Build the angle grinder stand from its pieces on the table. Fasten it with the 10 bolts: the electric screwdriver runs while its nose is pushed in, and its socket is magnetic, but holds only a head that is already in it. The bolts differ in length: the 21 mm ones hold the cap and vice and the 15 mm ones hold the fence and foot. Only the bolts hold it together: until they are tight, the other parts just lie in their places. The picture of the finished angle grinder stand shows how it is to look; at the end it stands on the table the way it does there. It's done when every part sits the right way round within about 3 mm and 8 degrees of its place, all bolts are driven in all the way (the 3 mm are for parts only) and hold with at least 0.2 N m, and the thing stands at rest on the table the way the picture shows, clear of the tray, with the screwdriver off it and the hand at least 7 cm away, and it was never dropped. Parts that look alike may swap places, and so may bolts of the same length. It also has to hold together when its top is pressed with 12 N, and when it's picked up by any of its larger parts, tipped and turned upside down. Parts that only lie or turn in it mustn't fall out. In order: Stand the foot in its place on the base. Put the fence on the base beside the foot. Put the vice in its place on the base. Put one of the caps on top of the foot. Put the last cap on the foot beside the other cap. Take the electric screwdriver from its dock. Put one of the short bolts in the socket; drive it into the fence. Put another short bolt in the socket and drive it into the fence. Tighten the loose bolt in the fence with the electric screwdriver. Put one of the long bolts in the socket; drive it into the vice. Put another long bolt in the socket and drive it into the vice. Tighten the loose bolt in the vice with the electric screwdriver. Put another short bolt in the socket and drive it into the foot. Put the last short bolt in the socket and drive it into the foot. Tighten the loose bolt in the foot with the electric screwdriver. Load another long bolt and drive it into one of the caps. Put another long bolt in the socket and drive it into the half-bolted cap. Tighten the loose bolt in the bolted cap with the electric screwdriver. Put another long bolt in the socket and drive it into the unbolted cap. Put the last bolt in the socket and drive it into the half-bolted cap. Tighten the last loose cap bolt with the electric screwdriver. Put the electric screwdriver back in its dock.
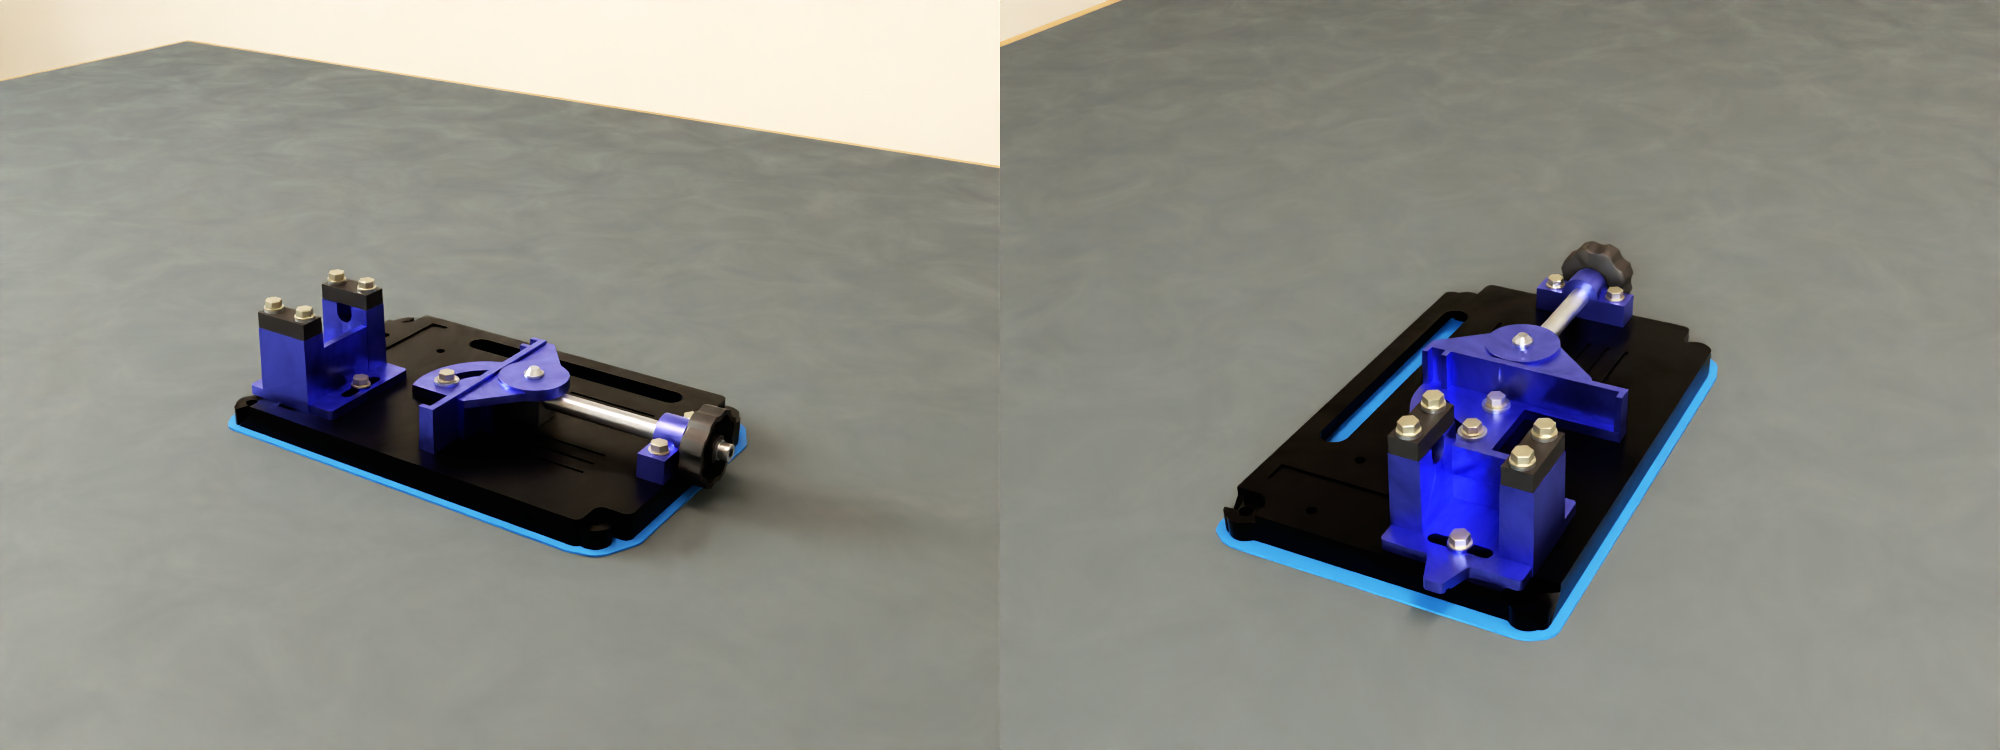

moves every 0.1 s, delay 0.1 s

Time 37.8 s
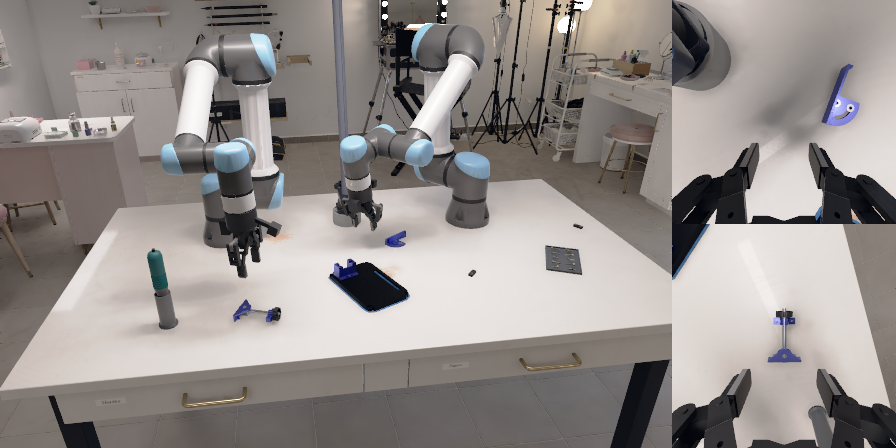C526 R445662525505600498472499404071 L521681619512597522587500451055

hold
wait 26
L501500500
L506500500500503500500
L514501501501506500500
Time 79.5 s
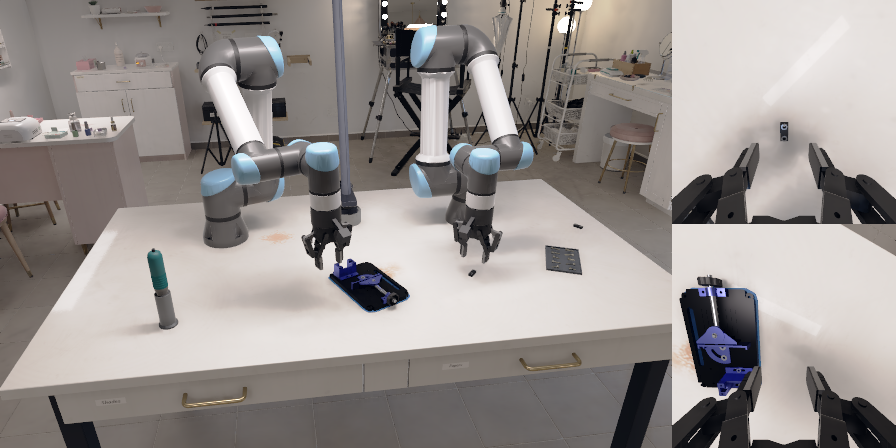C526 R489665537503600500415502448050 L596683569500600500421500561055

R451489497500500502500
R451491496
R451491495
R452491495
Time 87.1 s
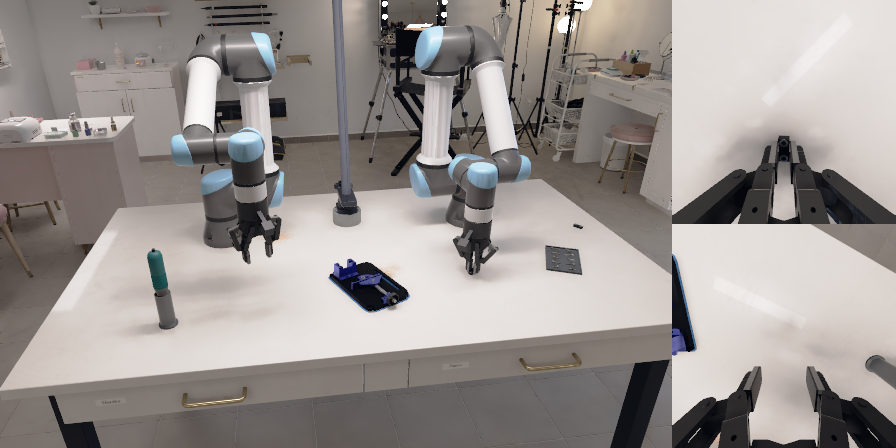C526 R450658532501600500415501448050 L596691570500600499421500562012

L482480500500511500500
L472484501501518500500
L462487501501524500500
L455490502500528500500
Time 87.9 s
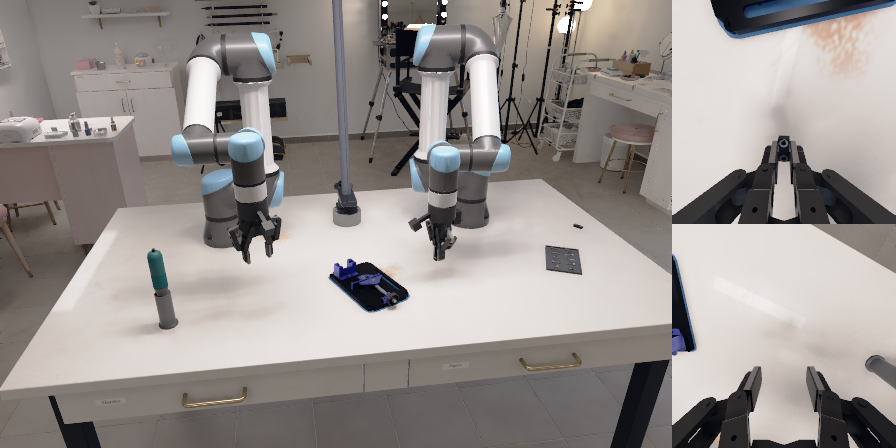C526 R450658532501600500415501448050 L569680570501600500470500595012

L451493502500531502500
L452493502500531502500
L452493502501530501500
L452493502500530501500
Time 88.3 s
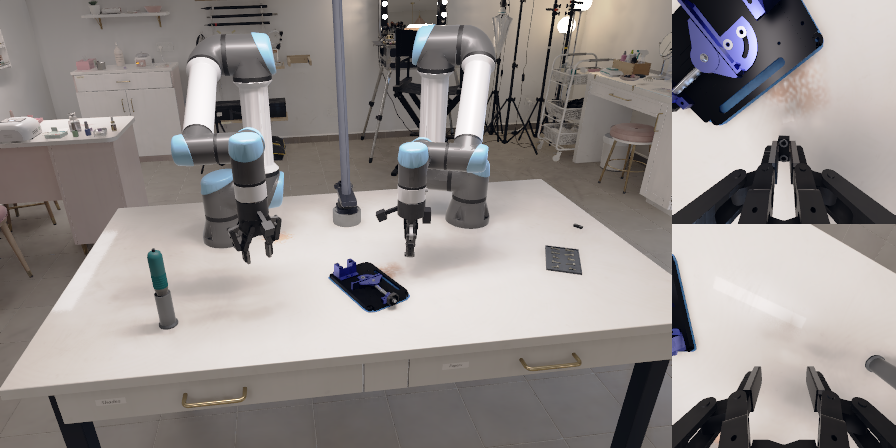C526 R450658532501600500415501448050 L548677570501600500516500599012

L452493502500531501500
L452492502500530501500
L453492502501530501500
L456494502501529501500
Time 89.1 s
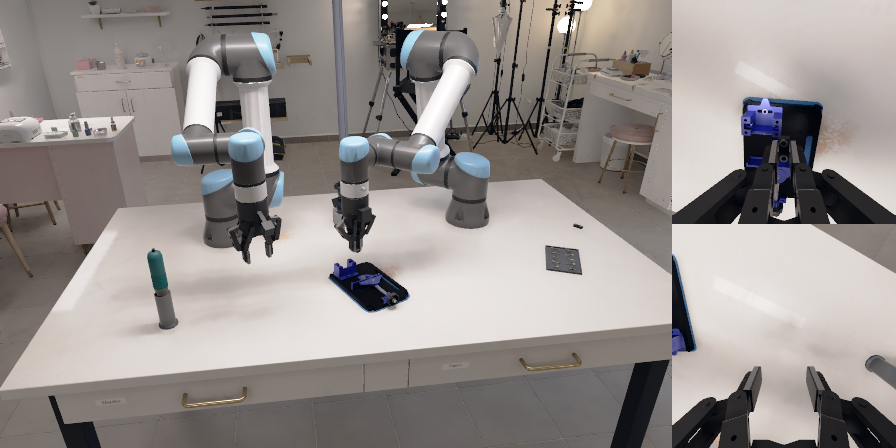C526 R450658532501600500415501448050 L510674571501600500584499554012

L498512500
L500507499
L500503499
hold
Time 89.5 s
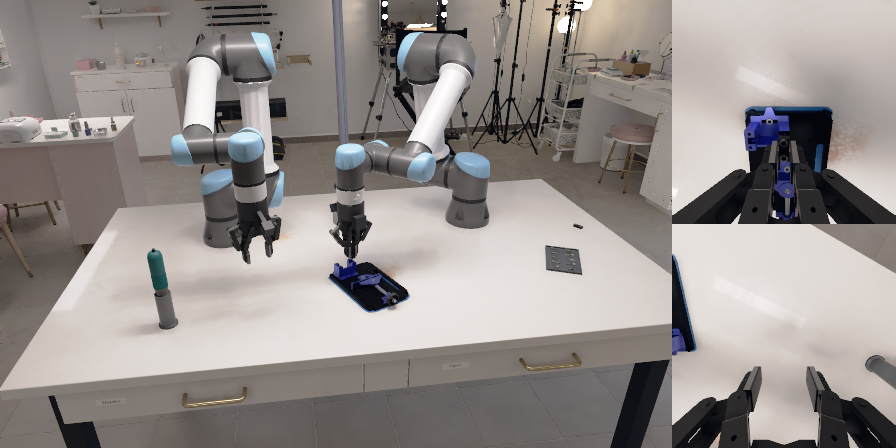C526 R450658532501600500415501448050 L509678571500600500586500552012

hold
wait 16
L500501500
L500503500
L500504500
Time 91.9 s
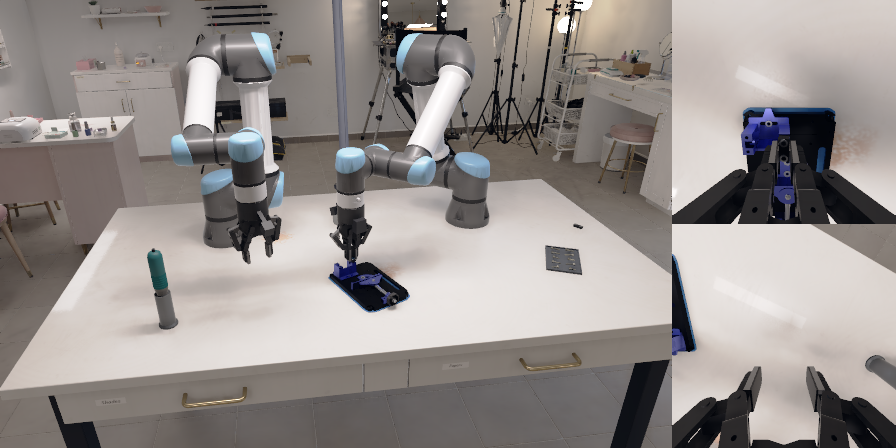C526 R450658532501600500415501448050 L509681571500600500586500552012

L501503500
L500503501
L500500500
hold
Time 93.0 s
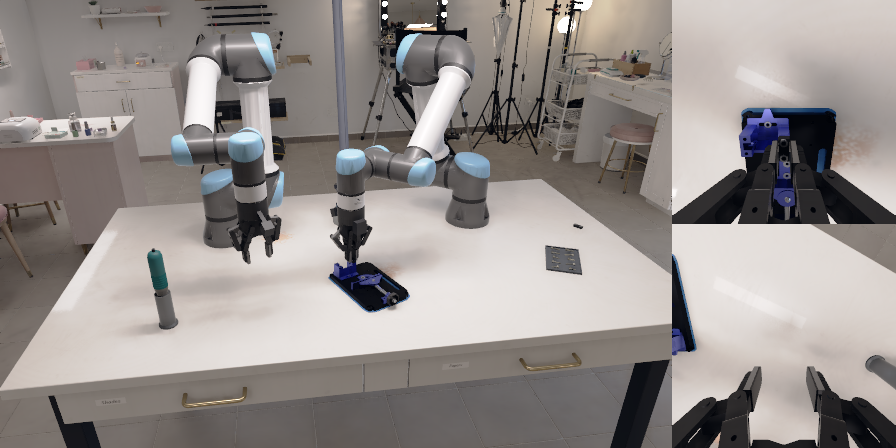C526 R450658532501600500415501448050 L509681571500600500586500552027

hold
hold
L500497500
L500493501
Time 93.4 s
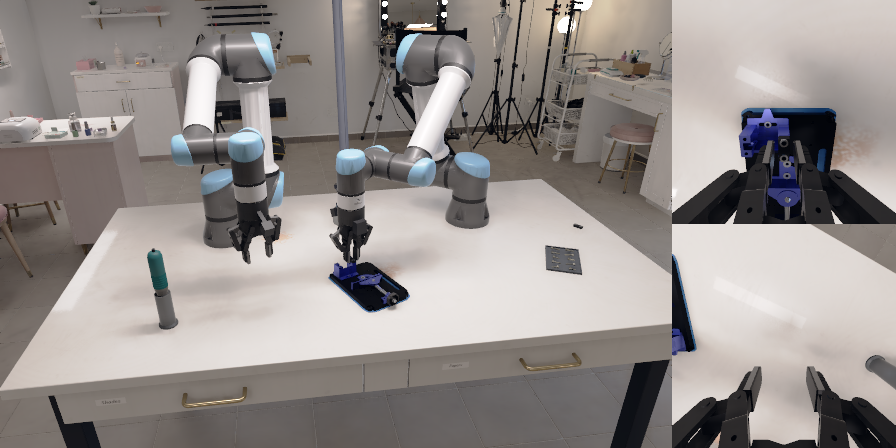C526 R450658532501600500415501448050 L509681571500600500586500552022

L501488501
L501484500500500500529
L500481499
L499481500
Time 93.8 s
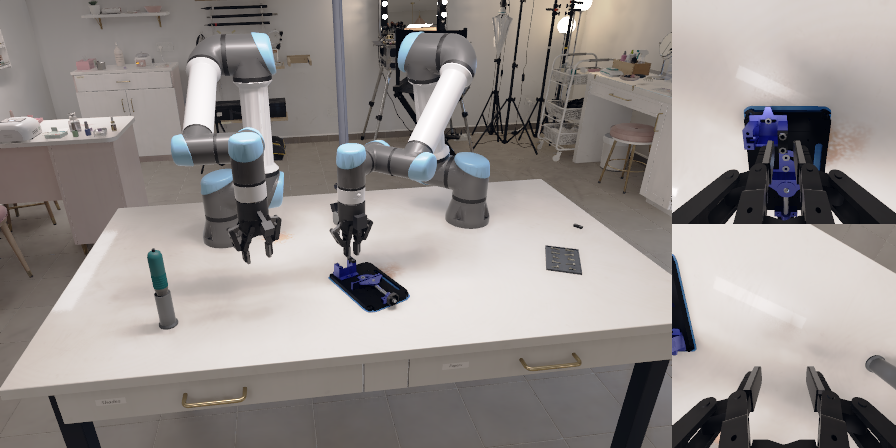C526 R450658532501600500415501448050 L509675571500600500586500552033

L499485500
L500491500
L500496500
hold
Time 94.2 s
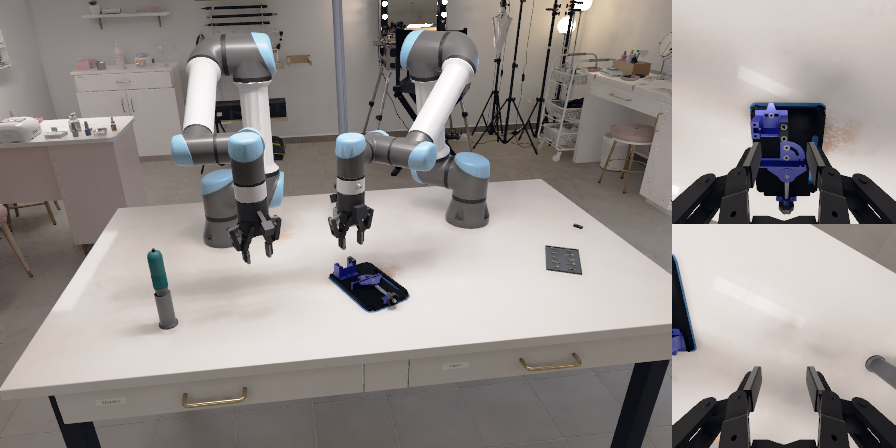C526 R450658532501600500415501448050 L509670571500600500586500552051

hold
hold
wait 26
R499498500500499500535 L501499500
R495494499499498499500 L502496501
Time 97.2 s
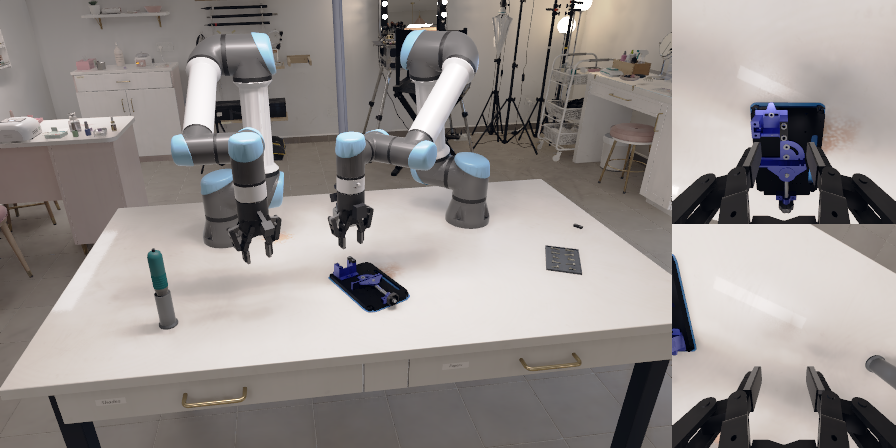C526 R450658532501600500415501448050 L509670571500600500586500552051

R490487498498496497500 L507494503500500500505
R483478496497493495500 L516493505
R477470495496491493500 L527494508500499500500
R472466495496489491500 L538497511
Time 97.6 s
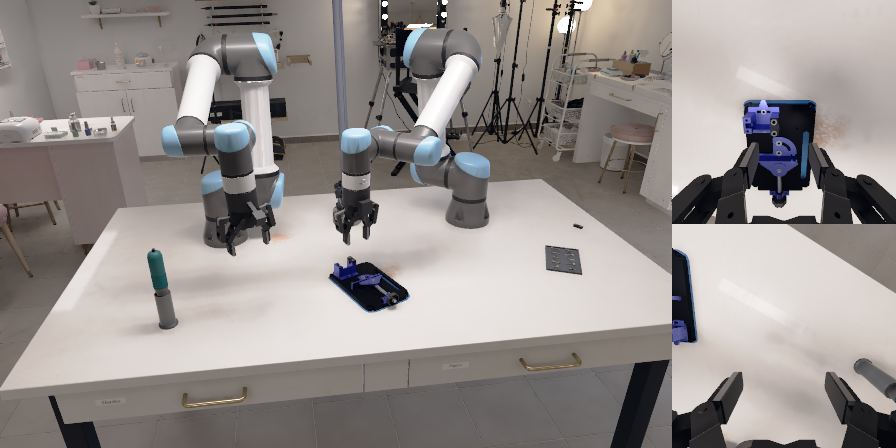C526 R443649531508600497421504439085 L516667573500600500585500552056

R468465494495487490500 L546500514500499500500
R465467493495485489500 L548503516500499500500
R463471493494484489500 L549504516500499499500
R460474492494483488500 L550505516500499499500
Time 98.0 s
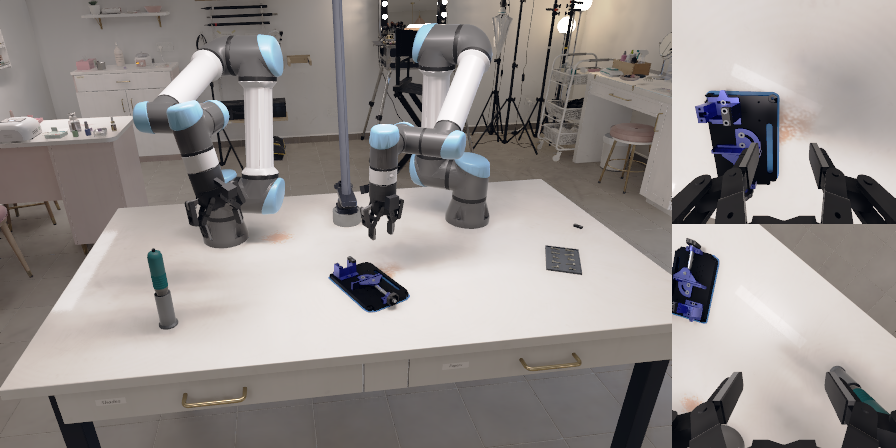C526 R430636528523597493435510425085 L534668580499600500585501553056

R457480491494483488500 L549504516500499499500
R455487490493482487500 L549504516500498499500
R455496491493481486500 L548503515
R453505491494481486500 L548504516501499499500
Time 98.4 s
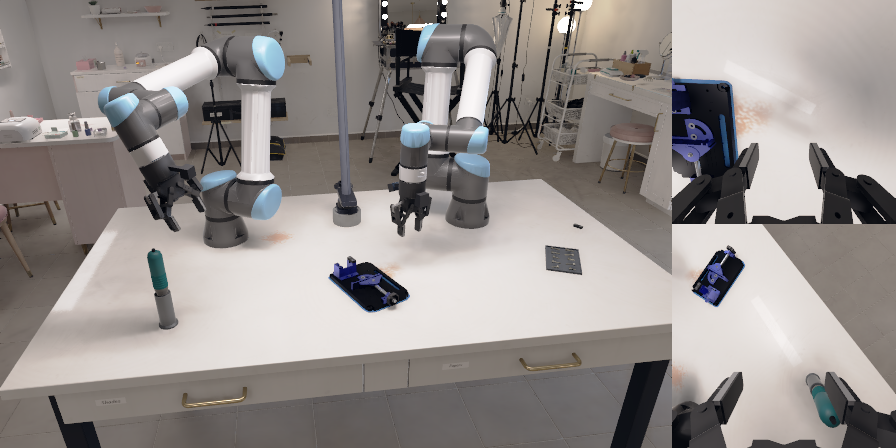C526 R411628523543590492459512409085 L555670587498600499583502555056

R453513492494481487500 L549504515501499498500
R456519493494482487500 L549505515500498498500
R459524494494483487500 L550505515
R462528494494484489500 L549504515501499499500
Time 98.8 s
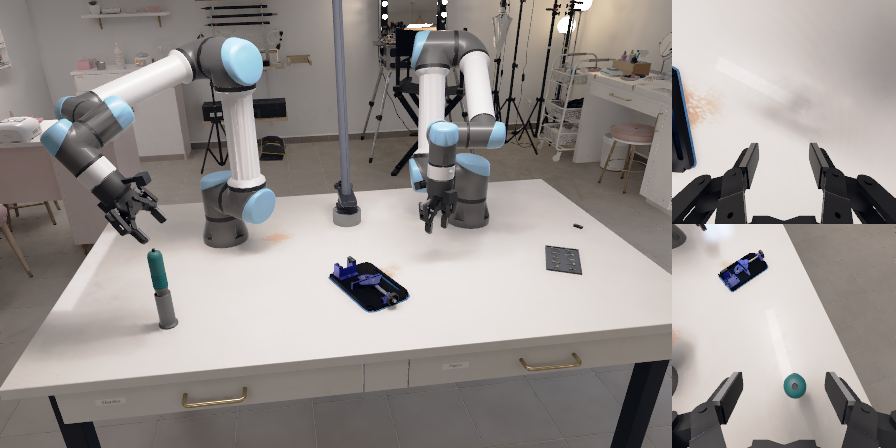C526 R390636519563577500491508401085 L579672596499600499582502557056

R467530495495486490500 L548503514501499499500
R473528496496489492500 L548504514
R479524497497491494500 L549504515500498498500
R486515498498494496500 L547503515
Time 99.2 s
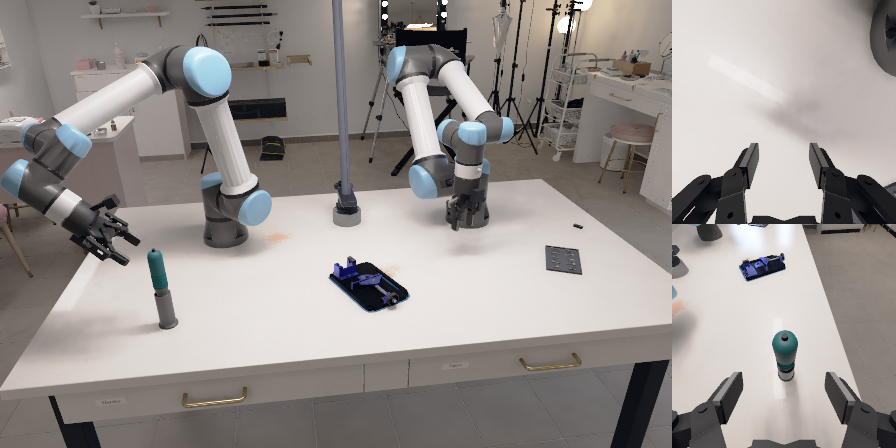C526 R378646517572569507508502400085 L597674602498600499582502558056

R492508499499497498500 L534501512
R497503500 L516500506
hold
L501500500
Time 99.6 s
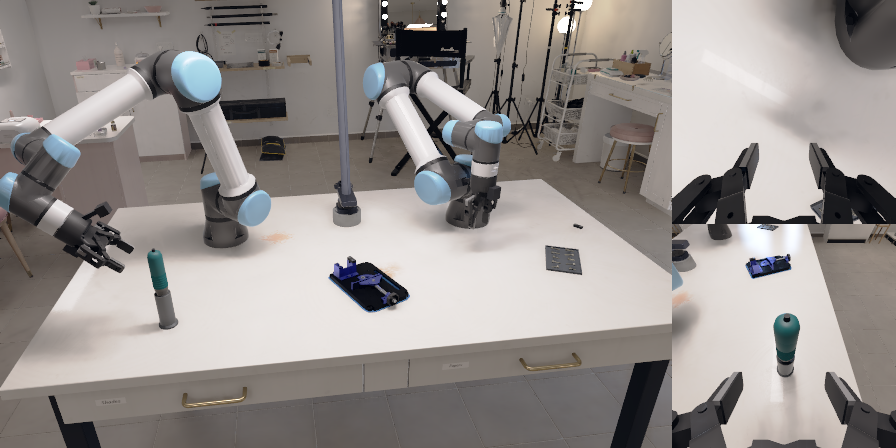C526 R375650516573567509513500401085 L608674606499600499581501559056

hold
hold
R500500500
hold
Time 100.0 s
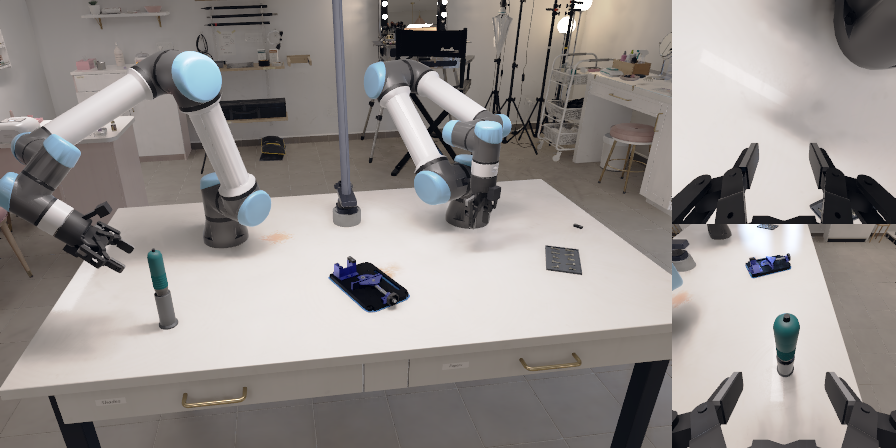C526 R375650516573568509513500401085 L608674606500600499581500559056

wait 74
L504500499
L511501498
L521502496500499500500
L530502494
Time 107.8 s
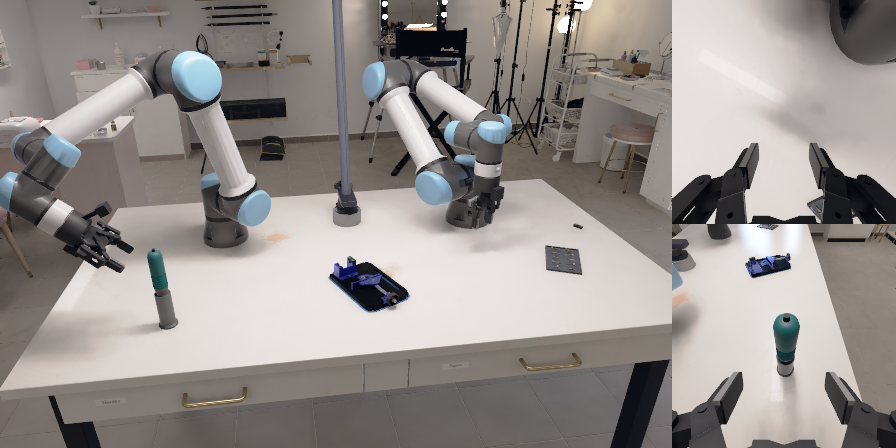C526 R375650516573568509512500401085 L613675606500600499581501559056

L539502492
L545503492501499500500
L547502494
L548502495500499499500
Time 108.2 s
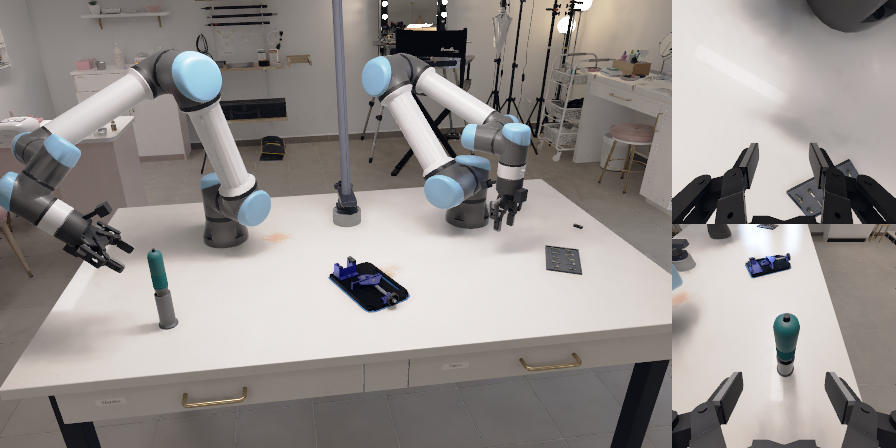C526 R375650516573568509513500401085 L632676603499600500580501560056

L547503496
L547503498500499499500
L548503501
L548504503500499498500
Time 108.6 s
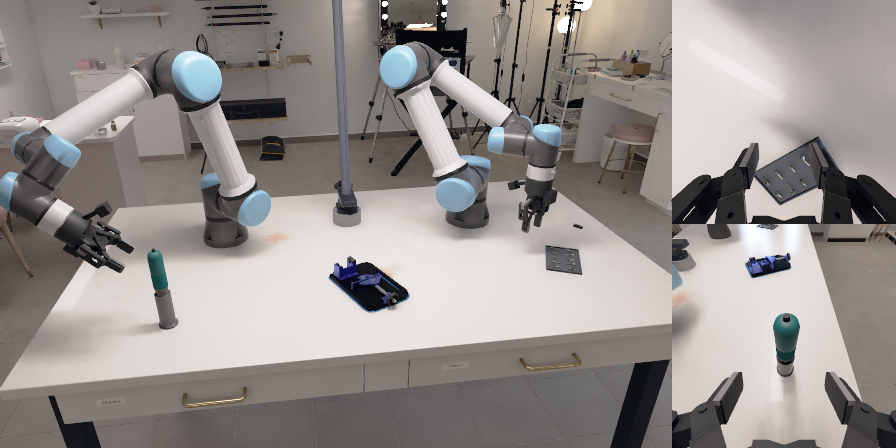C526 R375650516573568509512500401085 L650677603499600500579501561056

L547504506
L546503509500499499500
L546502512500498499500
L546503516
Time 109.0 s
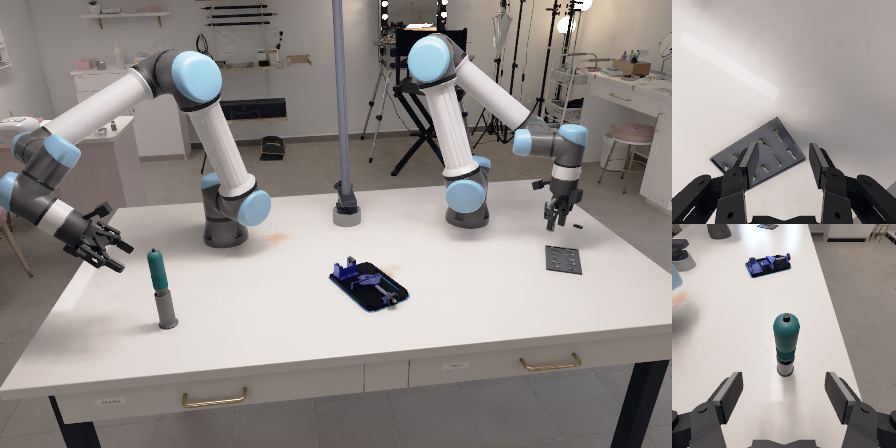C526 R375650516573568509512500401085 L673678608499600500578501563056

L544503520
L542503523500499499500
L537504526501498499500
L533505528
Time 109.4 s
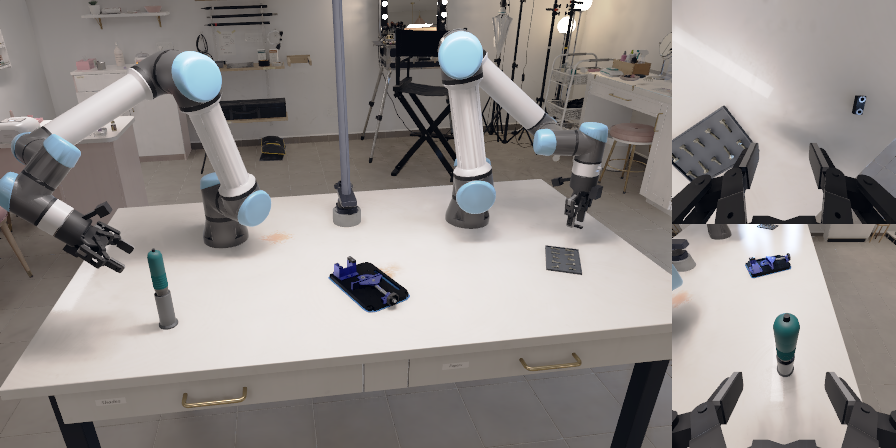C526 R375650516573568509512500401085 L689680617499600500577501564056

L528505532501498499500
L526505537
L520505537500499499500
L514504533500499499500
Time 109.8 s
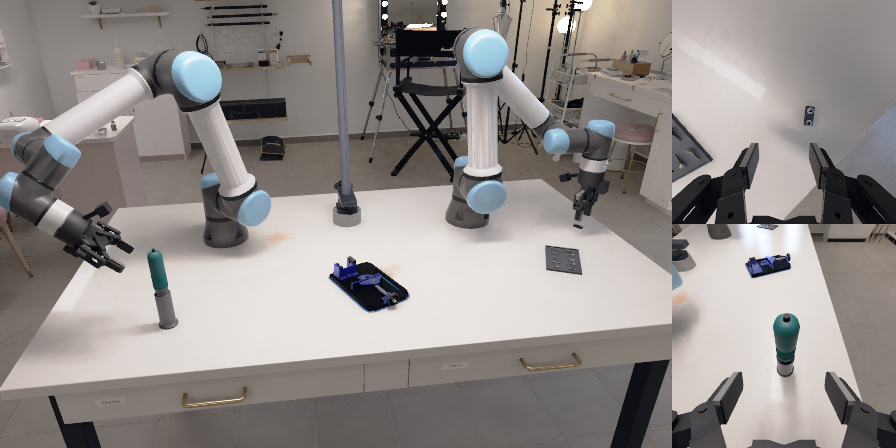C526 R375650516573568509512500401085 L700682632500600500576500565056

L509503525501499499500
L504501516
L501500507
hold
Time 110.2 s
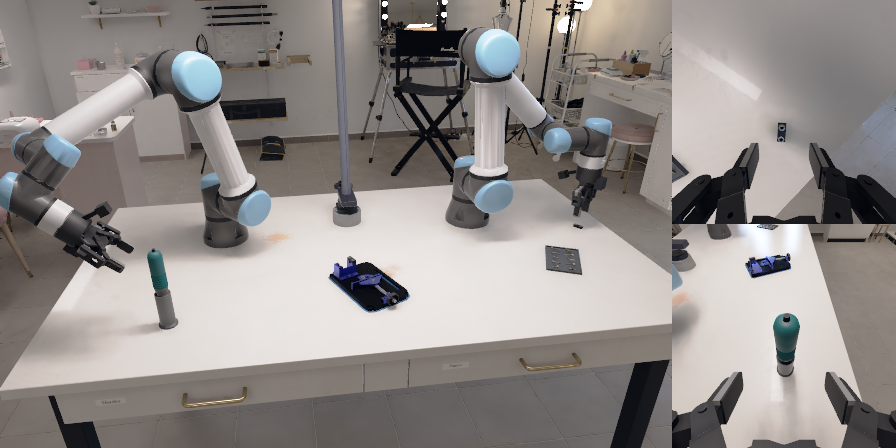C526 R375650516573568509512500401085 L703683642500600500575500566056

hold
L500500500
hold
R500500500
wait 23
L500500500500500500466
L500501499
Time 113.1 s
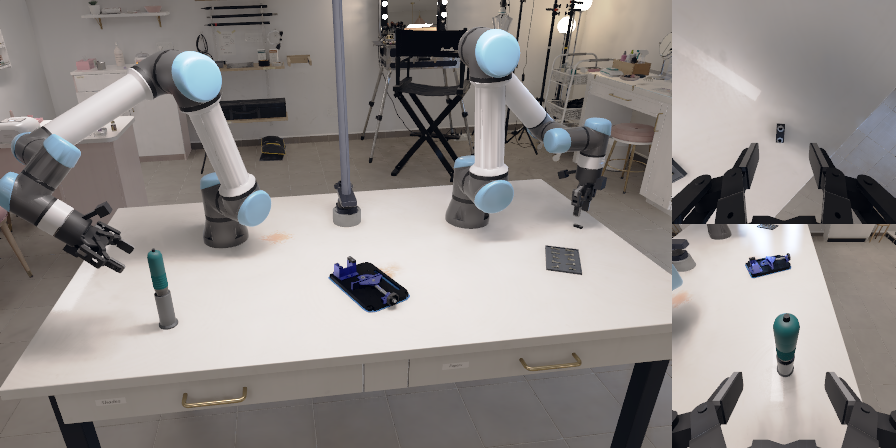C526 R375650516573568509512500401085 L703683642500600501575499566056

L500503499500501500500
L499507498500503500500
L498510497500504500500
L498513498500504500500
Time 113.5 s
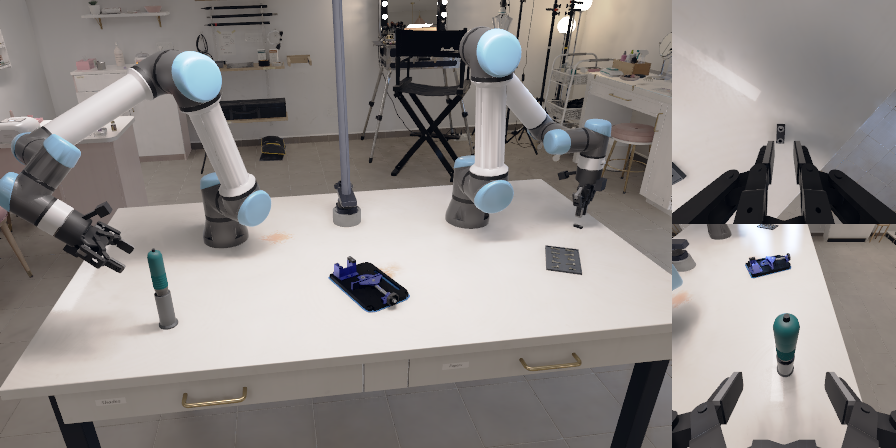C526 R375650516573568509513500401085 L703684641501600501576499565022

L499514499
L500515499
L500514499
L500511500
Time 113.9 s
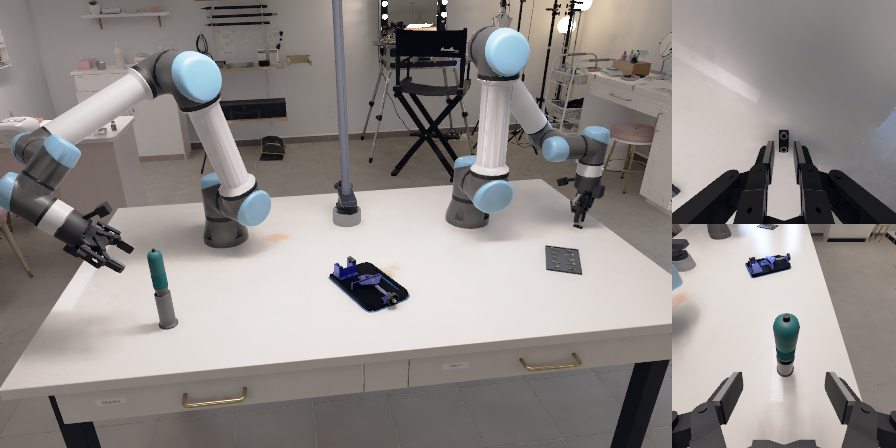C526 R375650516573568509513500401085 L702691641500600501579499562022

L500507500
L500504500
hold
hold
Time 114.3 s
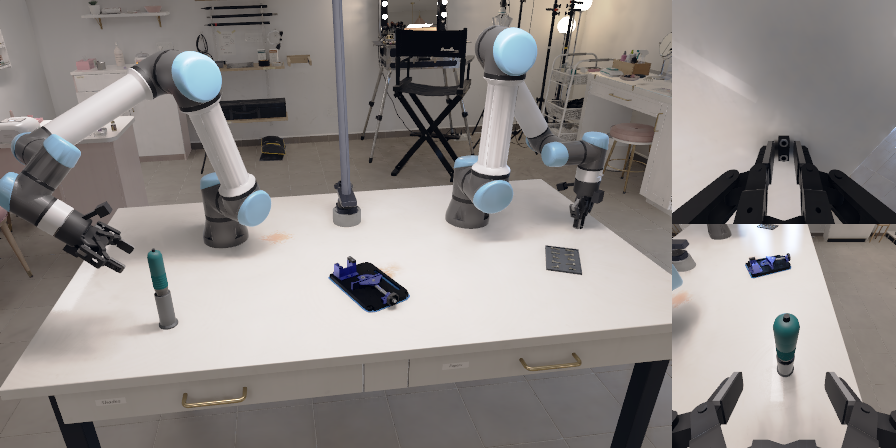C526 R375650516573568509513500401085 L702694641500600501579499562022

hold
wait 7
L500500500500501500478
hold
hold
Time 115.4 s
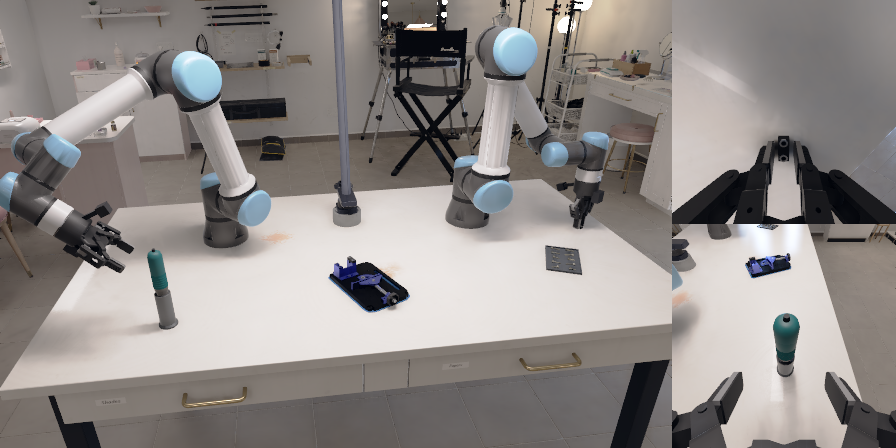C526 R375650516573568509513500401085 L702694641501600501579499561012

hold
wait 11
L500498500
L500494500
L499489500
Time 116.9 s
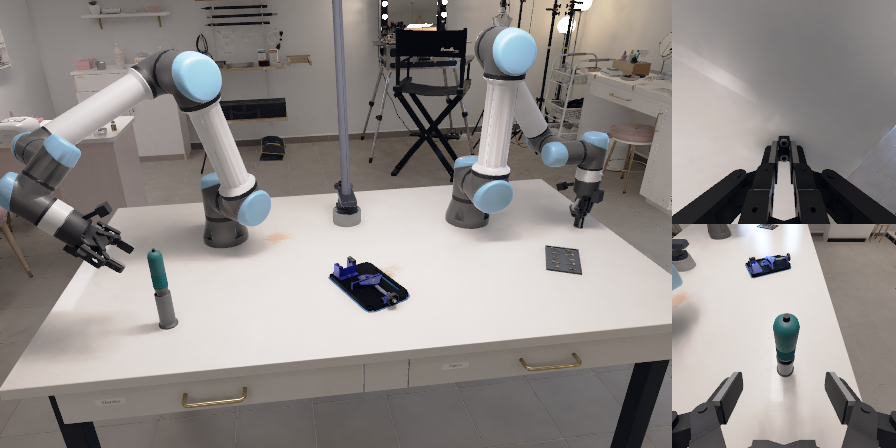C526 R375650516573568509513500401085 L702693641501600501579499561012

L495484498
L489481494
L480482487
L470486482
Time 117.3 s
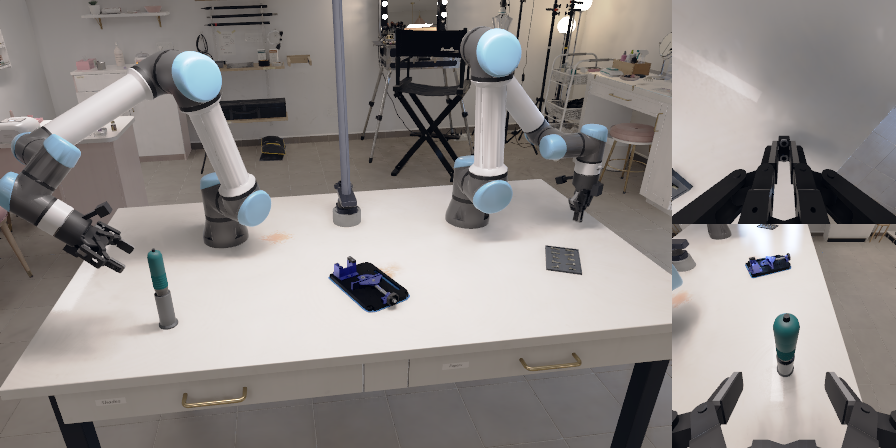C526 R375650516573568509512500401085 L699686639501600501579499561012

L462490478
L456493475500501501500
L455495475
L455495476
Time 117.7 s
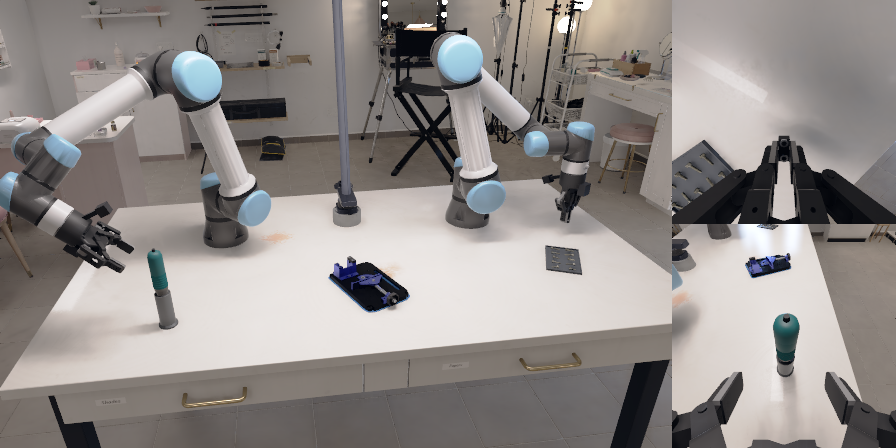C526 R375650516573568509513500401085 L680682627501600501580498561012

L453496476499501501500
L454496477
L455495476
L456495476
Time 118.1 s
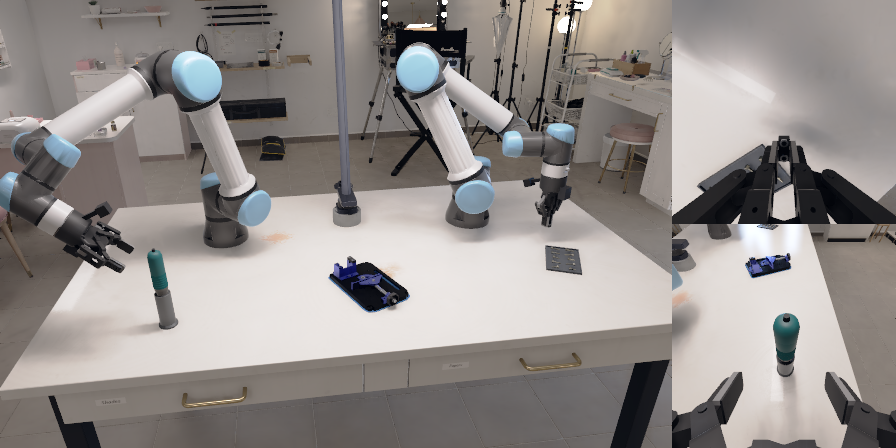C526 R375650516573568509513500401085 L661680616502600501580498560012

L455496476500501501500
L454495477
L453494478499501501500
L453494479
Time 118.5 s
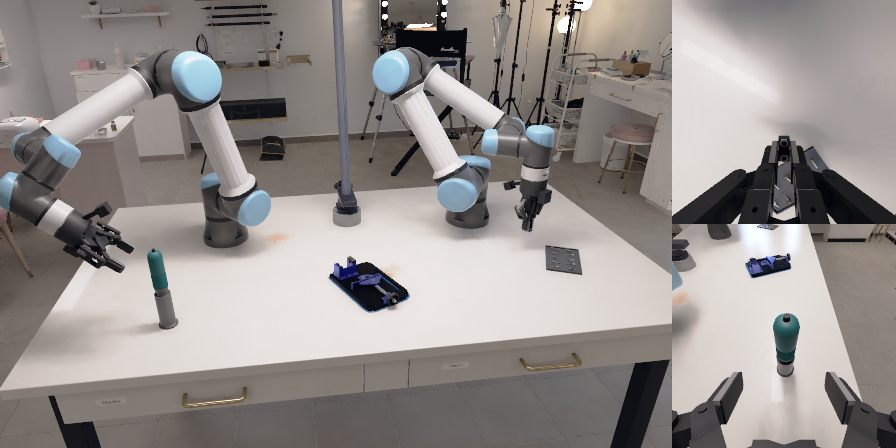C526 R375650516573568509513500401085 L644678606502600501581498559012

L452494479499501502500
L451495479
L452497479500501501500
L452498480
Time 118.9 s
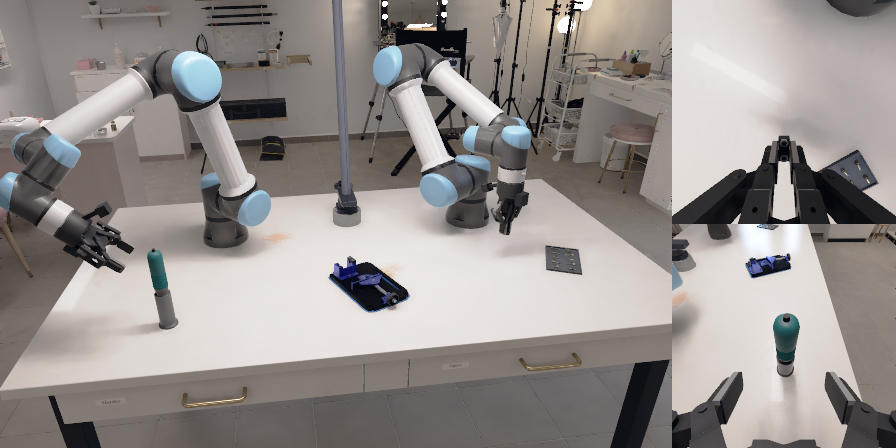C526 R375650516573568509513500401085 L621676595501600501581498558012

L452497481499501501500
L452496482
L451496482499501502500
L451497483500501502500
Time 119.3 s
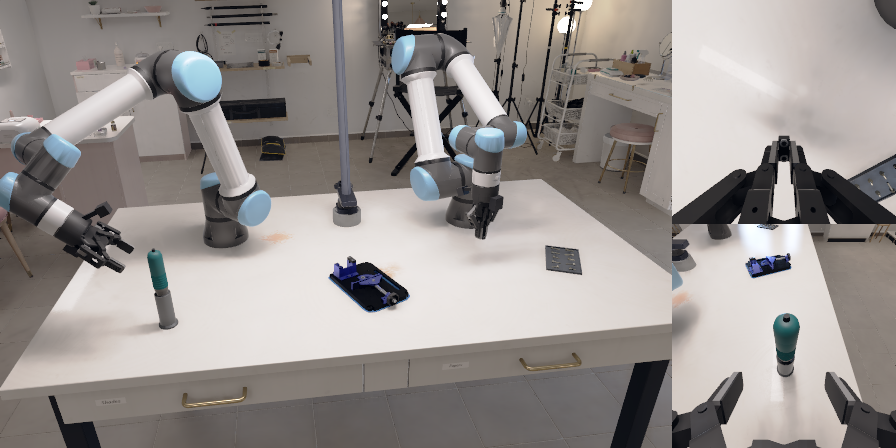C526 R375650516573568509513500401085 L600674587501600501582498557012

L450497483500501501500
L449497483
L450498485499501502500
L450499485
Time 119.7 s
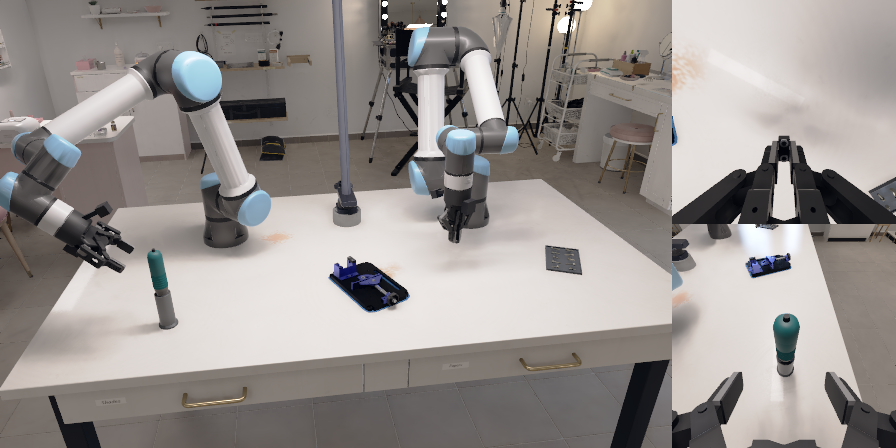C526 R375650516573568509513500401085 L579673580501600501583498556012

L449498486500501501500
L449497488500501501500
L449498489
L449499489500501502500
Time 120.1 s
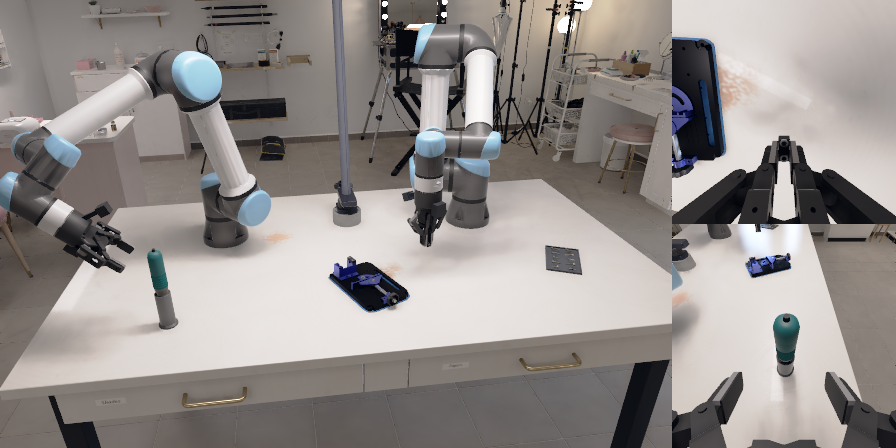C526 R375650516573568509513500401085 L557672574501600501583498555012

L448499491
L448498493500501501500
L448499493
L447500491500501501500
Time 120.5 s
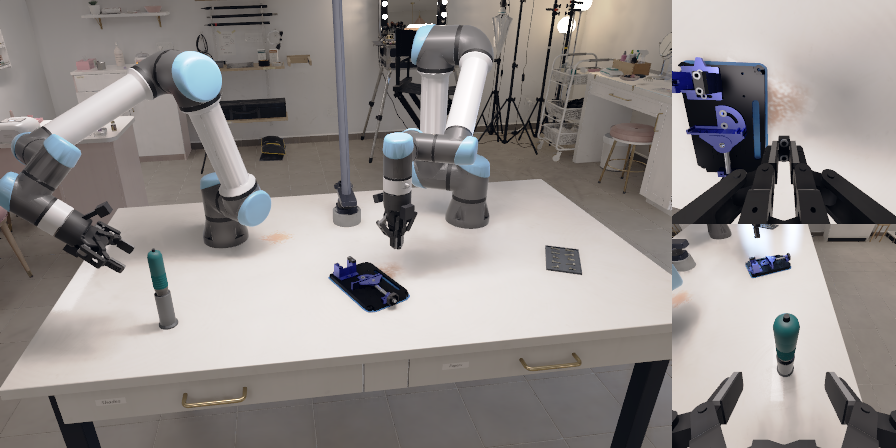C526 R375650516573568509513500401085 L536671570502600501584498554012

L446500491
L447501493500501501500
L449501496
L454503498499501502500
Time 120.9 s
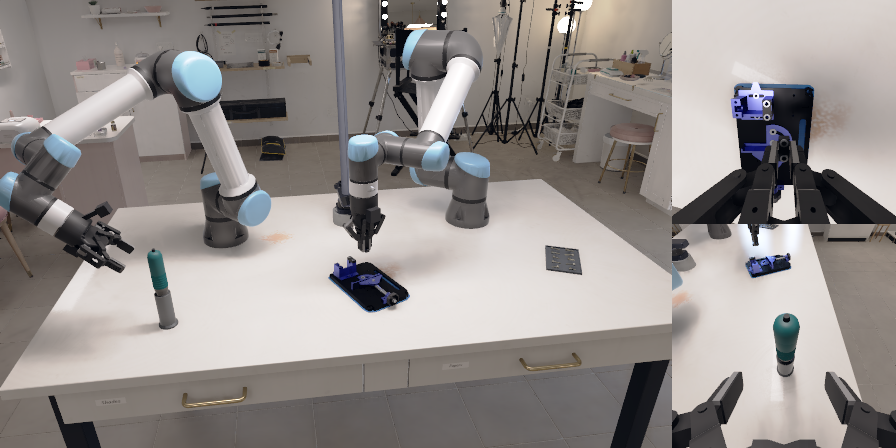C526 R375650516573568509513500401085 L513671566502600501585498553012

L461508500
L471513500500501501500
L484516500
L493515500
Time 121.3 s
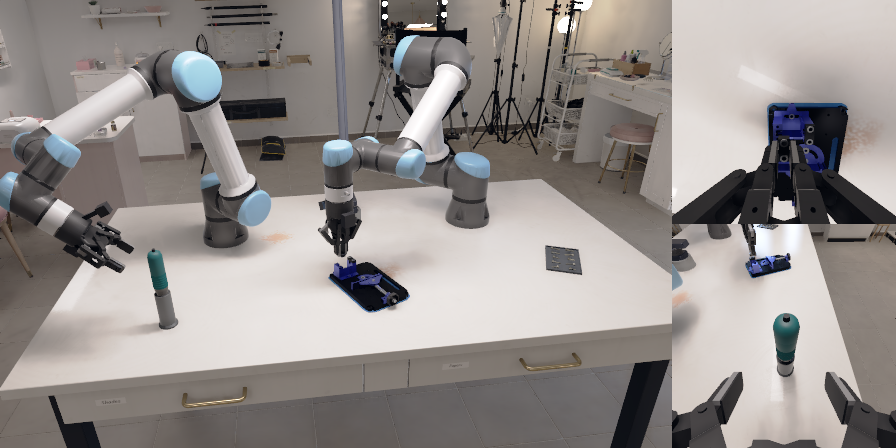C526 R375650516573568509513500401085 L501675566501600501585499552012

L498511499
L499507500
hold
L500501500
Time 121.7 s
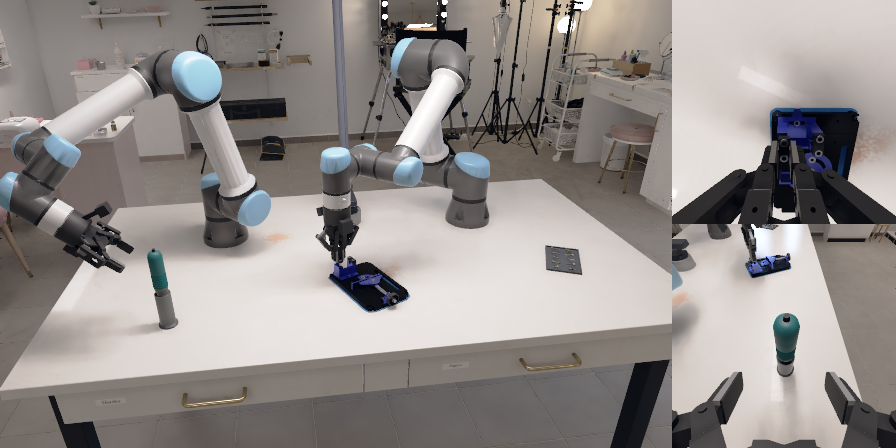C526 R375650516573568509512500401085 L500678566500600501585499552012

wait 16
L500501499
L500502498
L500504498
L500504499
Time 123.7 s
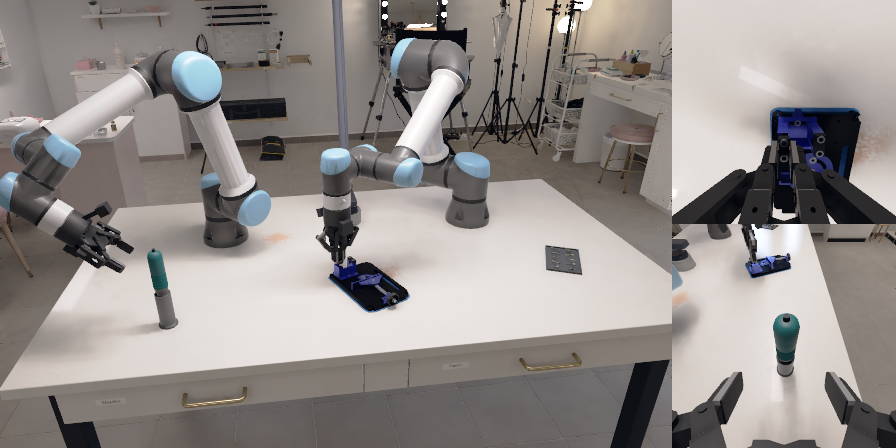C526 R375650516573568509513500401085 L500679565500600501585499552012

L500504499
L500503499
L500503500
L500503500
